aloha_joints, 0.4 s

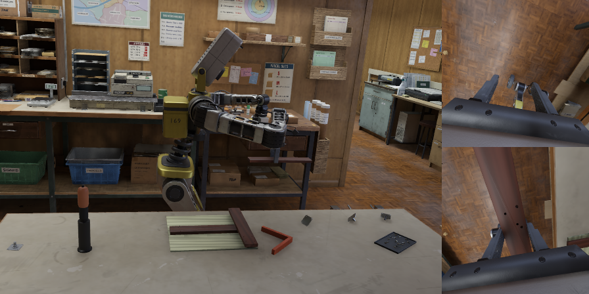R joints 81 37 -80 113 85 -96 73, 392 -113 945, 0 1 -100, 4 -100 -1, 48. L joints 70 62 -67 111 -96 99 55, 409 278 943, 0 -1 -100, 13 -99 1, 68. Torso joints 402. Base. Camera -137 -1900 1515, 15 95 -28, 99 -13 6
[1.229, 1.076, -1.166, 1.939, -1.678, 1.719, 0.959, 0.62, 1.421, 0.644, -1.403, 1.966, 1.490, -1.684, 1.269, 0.43, 0.402, 0.000, 0.000, 0.000]

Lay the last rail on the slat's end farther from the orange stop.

[1.231, 1.064, -1.168, 1.930, -1.681, 1.722, 0.961, 0.62, 1.419, 0.649, -1.403, 1.968, 1.490, -1.685, 1.272, 0.34, 0.402, -0.112, -0.004, 0.064]
